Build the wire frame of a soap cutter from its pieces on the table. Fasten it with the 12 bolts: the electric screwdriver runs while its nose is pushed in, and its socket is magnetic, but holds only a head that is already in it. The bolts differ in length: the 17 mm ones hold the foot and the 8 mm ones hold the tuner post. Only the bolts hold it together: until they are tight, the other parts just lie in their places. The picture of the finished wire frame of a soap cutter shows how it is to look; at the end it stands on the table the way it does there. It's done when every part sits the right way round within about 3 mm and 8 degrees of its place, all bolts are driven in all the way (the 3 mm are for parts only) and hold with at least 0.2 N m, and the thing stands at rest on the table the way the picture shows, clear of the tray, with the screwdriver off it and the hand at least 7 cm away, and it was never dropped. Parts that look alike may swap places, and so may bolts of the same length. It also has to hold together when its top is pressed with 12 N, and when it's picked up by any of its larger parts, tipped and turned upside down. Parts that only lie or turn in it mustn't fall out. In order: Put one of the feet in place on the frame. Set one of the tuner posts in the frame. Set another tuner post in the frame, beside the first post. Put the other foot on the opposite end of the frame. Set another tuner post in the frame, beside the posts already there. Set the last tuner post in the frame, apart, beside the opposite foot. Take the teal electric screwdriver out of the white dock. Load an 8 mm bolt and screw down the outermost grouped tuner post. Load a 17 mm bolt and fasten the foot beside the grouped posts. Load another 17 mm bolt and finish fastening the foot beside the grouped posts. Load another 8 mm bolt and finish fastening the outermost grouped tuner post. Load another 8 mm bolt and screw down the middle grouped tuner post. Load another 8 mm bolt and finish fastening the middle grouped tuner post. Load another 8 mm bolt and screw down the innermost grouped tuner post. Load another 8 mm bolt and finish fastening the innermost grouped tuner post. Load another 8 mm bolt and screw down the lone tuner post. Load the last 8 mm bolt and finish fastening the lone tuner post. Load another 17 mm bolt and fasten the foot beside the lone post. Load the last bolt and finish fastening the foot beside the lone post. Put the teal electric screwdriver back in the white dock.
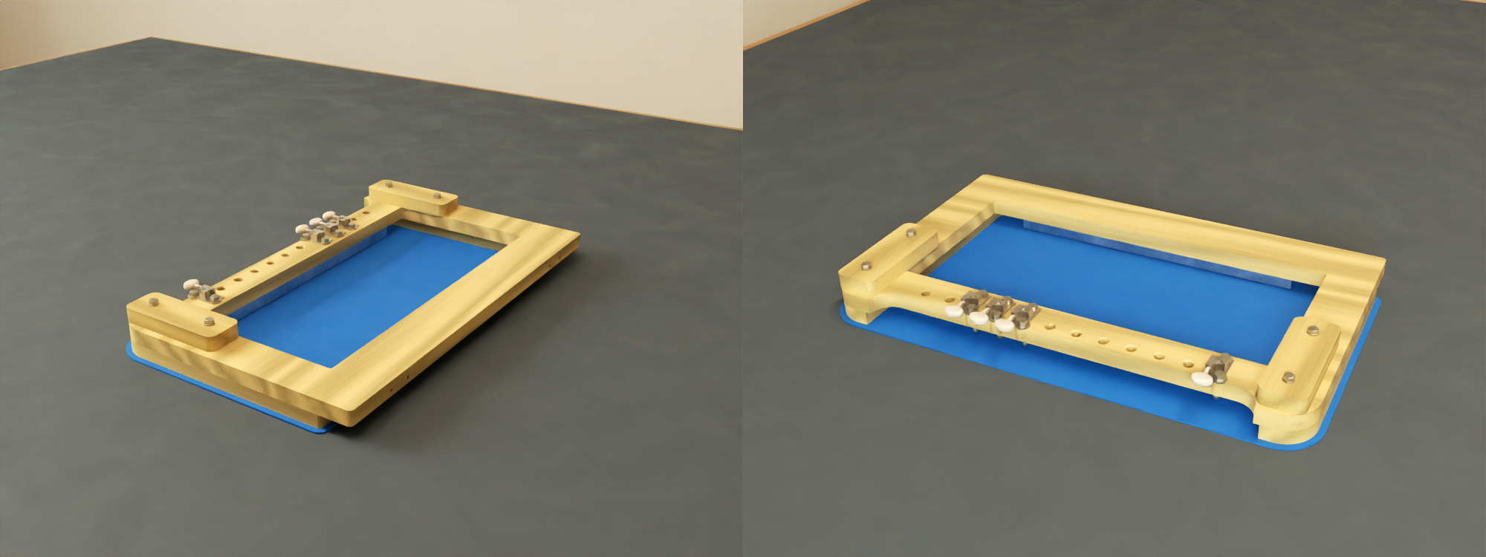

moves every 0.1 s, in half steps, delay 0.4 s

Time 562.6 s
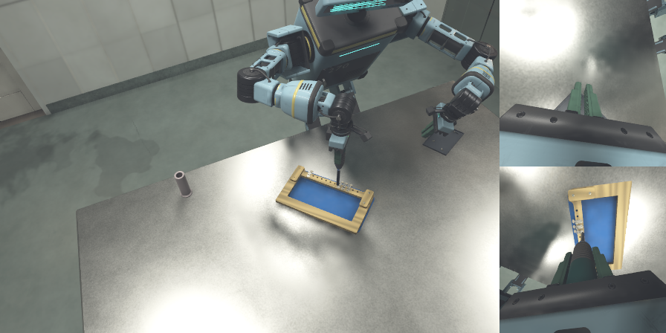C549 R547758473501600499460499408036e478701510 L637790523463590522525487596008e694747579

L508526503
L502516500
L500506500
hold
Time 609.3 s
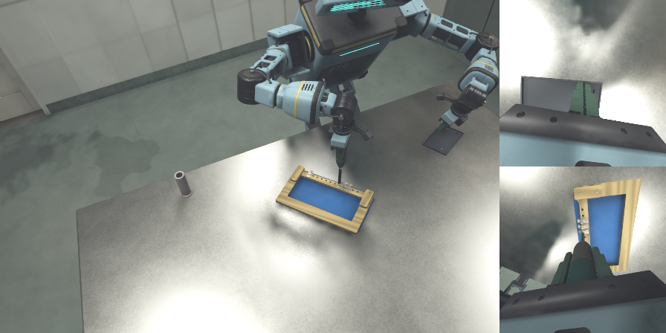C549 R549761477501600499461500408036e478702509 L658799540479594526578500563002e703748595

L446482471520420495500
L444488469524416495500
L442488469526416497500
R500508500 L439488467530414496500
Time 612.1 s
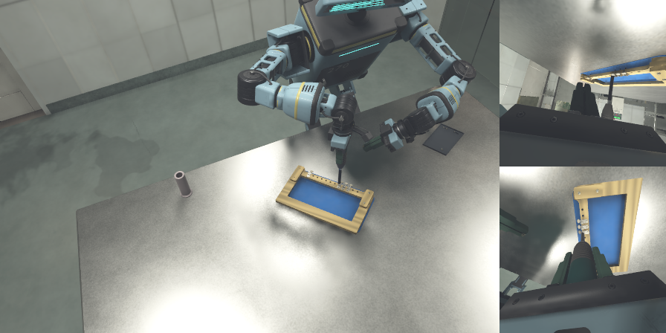C549 R549762477501600499461500408036e478703509 L573779501418558502498500400002e669751559

hold
hold
hold
hold
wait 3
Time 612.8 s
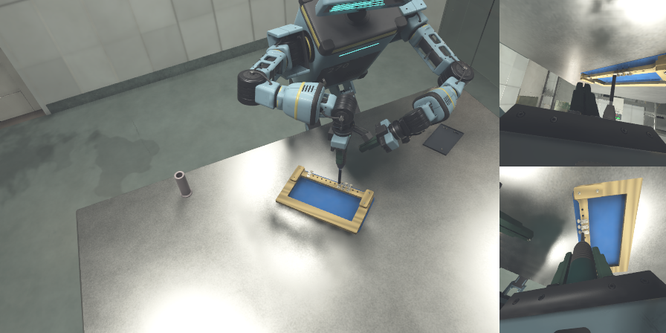C549 R549762477501600499461500408036e478703509 L571779501419558501498500400002e667751558

hold
hold
hold
hold
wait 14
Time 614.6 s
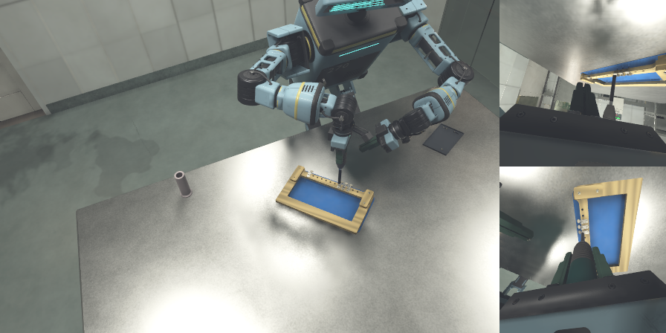C549 R549762477501600499461500408036e478703509 L571779501419558501498500400002e667751558

hold
hold
hold
hold
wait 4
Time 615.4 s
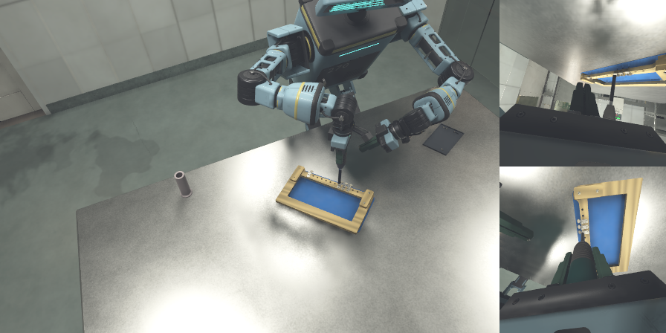C549 R549762477501600499461500408036e478703509 L571779501419558501498500400002e667751558

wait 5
R500506500500498500500
R500504500500496500500
R500498500500494500500
R500492500500494500500
R498490500
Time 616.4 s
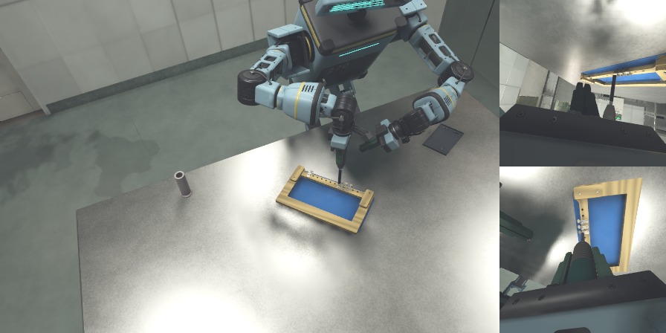C549 R549762477501600499461500408036e478703509 L571779501419558501498500400002e667751558

R498488500
R498486500
R500492500
hold
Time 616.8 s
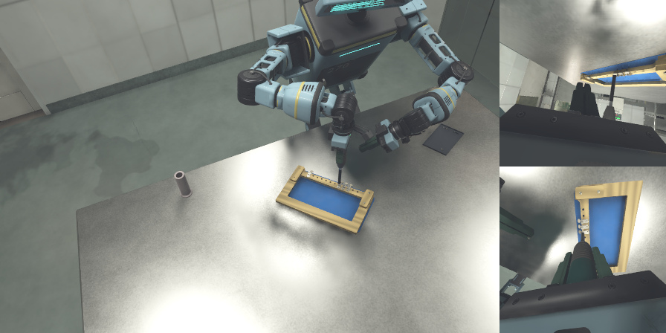C549 R549761477501600499464500407036e478703509 L571779501419558502498500400002e667751558

hold
hold
hold
hold
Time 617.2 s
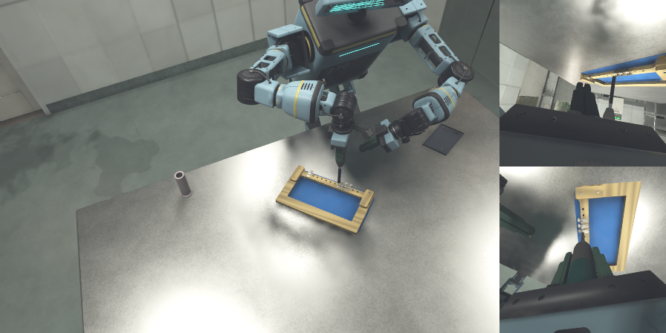C549 R548760477501600499464499407036e478703509 L571779501419558501498500400002e667751558

R500496500500498500500
R500490502
R502482504500496500500
R509472511498484500500
R515462520496470501500e504478503
R523452535492450501500
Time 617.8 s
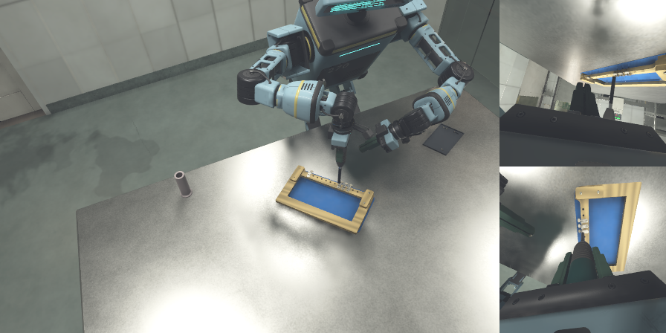C549 R549759477501600499465500406036e478703510 L571779501419558502498500400002e667751558

R530446547490434503500
R535446554489420505500e519472504
R539444555489410507500
R542446559489410509500
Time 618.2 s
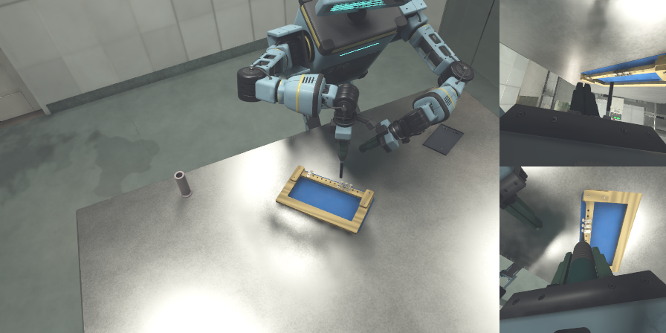C549 R551753480501600497481497402036e479700510 L571779501419558501498500400002e667751558

R542450559489416509500e534466500
R540464557491434509500
R537478556495454507500
R535496550499476504500
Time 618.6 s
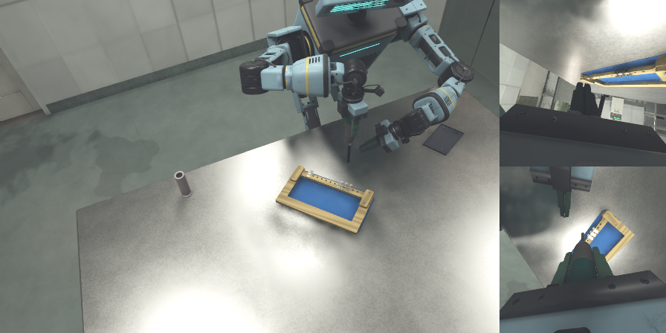C549 R559742491500599489541490409036e482695511 L571779501419558502498500400002e667752557

R529502541498490500500
R519504526
R510502515
R505500507e504494503
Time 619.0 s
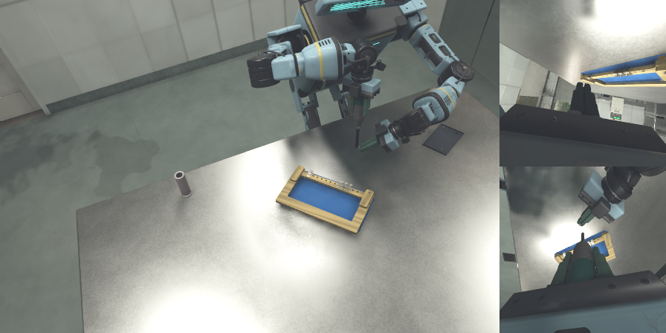C549 R568735504500599483577490437036e491688510 L571779501419558502498500400002e666751558

R502500504
hold
R500498502
hold
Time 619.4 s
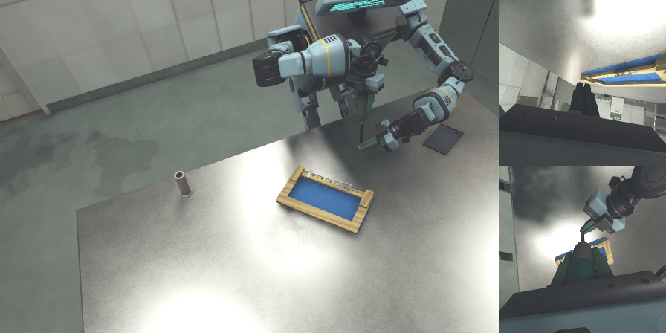C549 R571737508500599483577489438036e494687510 L571779501419558501498500400002e667751558

hold
hold
hold
hold
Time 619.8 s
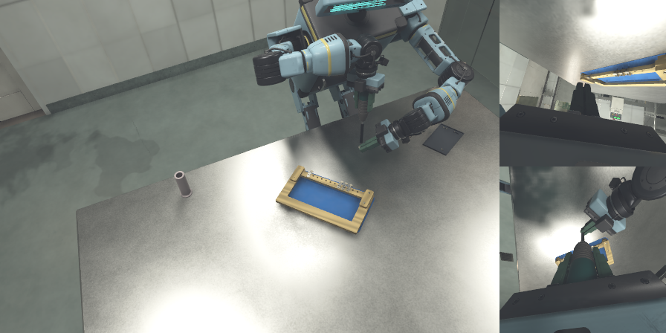C549 R571737509500599483577489438036e494687510 L571779501419558501498500400002e667751557

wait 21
R500500500
R498502498
R496506497
R493508495
R493508495
R496506497
R500506498 L500498500
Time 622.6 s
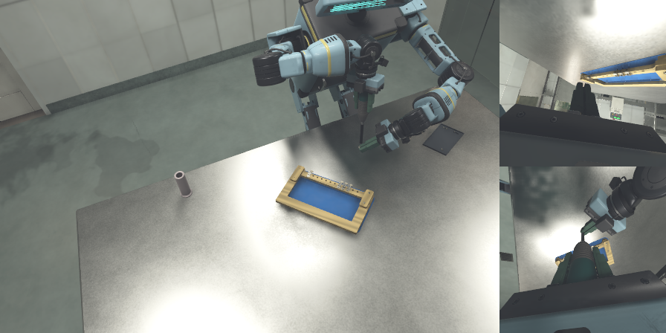C549 R571737508500599483577489438036e494687510 L571779501419558501498500400002e667752558

R500504498
R500502498
hold
R499498492504502499500
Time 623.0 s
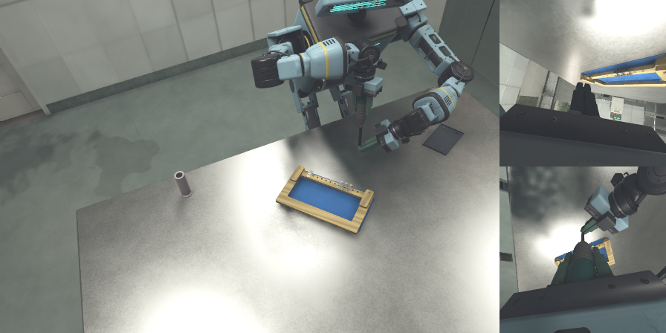C549 R570739507501599483577489438036e493689509 L571779501419558501498500400002e667752557

R500498482512508498500
R499496476518514498500
R499498476520518497500
R499498480516526498500
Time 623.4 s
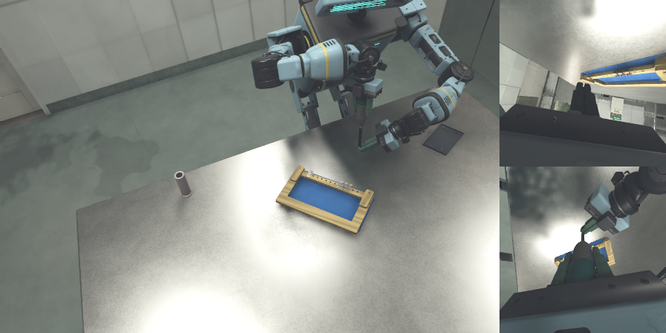C549 R570740507500599483577489437036e493689509 L571779501419558501498500400002e667751557

R498498488510538499500e500496502
R499498494506546499500 L502498500500498502500
R500498498502548500500
R500500500500550502500
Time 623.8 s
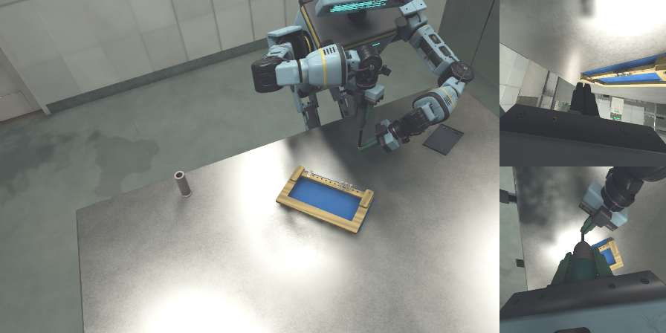C549 R569740502501600498567498426036e492692508 L571779501419558502498500400002e667751557

R500500500500552502500e501486506
R498500500500554502500
R498498502500554500500
R500498502500552500500e501486506
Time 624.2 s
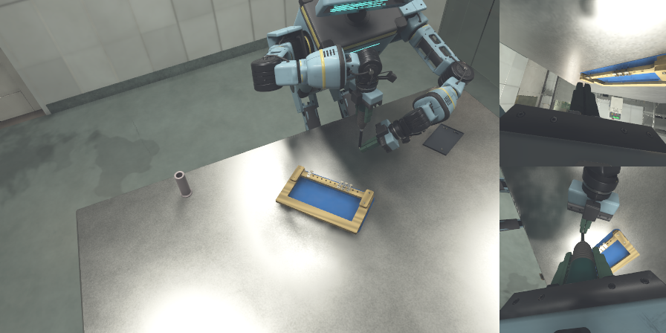C549 R569740501501600500542499409036e492691508 L571779501418558501499500400002e667752558

R500498502500550502500
R502498502500550502500
R500498500500552502500
R500498500500544500500
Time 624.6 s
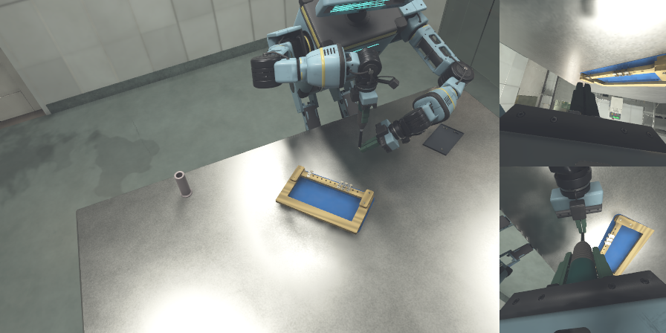C549 R569740501502600499498499400036e492688510 L571779501418558501499500400002e667752558

R500500500500528500500e499510494
hold
R500500500500500500500
R500498500500494500500
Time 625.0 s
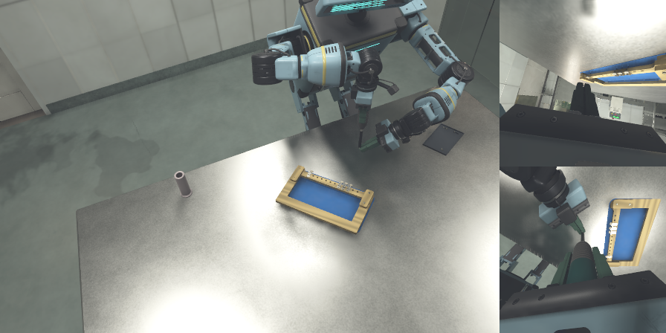C549 R570740501501600499463499407036e492687511 L571779501418557501499500400002e667752558

R498496500
hold
R500496500
hold
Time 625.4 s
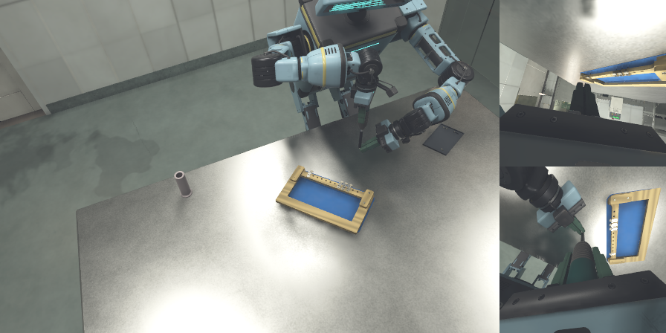C549 R570740501501600499459499409036e492688510 L571779501418558501499500400002e667751558

R500496502
hold
hold
hold
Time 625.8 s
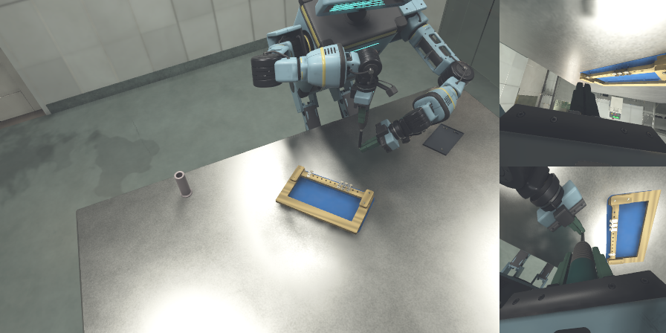C549 R569740501501600499461500408036e492688510 L571779501418558501499500400002e667751558

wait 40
L498502500500500500514
L498502500500500500507
hold
hold
